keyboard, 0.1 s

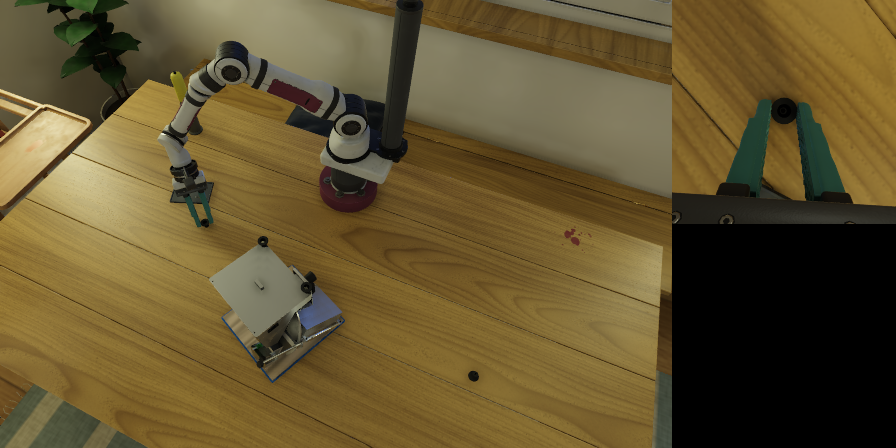R -372 1030 703, 16 91 -39, -94 1 -35, 23. Camera 1054, 0 83 56, 100 1 0

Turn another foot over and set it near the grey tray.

> k1 x23
